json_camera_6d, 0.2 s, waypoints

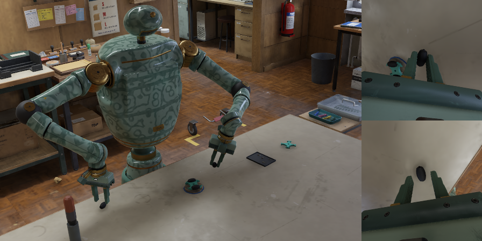R -314 312 1759, 4 91 41, -93 -11 34, 38. L 150 185 1934, -29 87 40, 95 31 3, 20. Base. Camera 1797, -4 -91 -41
{"right": {"position": [-0.314, 0.312, 1.759], "rotation": [-0.352, 0.401, -0.846, -0.935, -0.108, 0.338], "gripper": 0.038}, "left": {"position": [0.150, 0.185, 1.934], "rotation": [0.098, -0.385, 0.918, 0.951, 0.309, 0.028], "gripper": 0.020}, "base": [0.000, 0.000, 0.000]}

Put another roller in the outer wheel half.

{"right": {"position": [-0.314, 0.312, 1.759], "rotation": [-0.352, 0.401, -0.846, -0.935, -0.107, 0.339], "gripper": 0.038}, "left": {"position": [0.120, 0.201, 1.896], "rotation": [-0.061, -0.422, 0.905, 0.941, 0.277, 0.193], "gripper": 0.016}, "base": [0.000, 0.000, 0.000]}
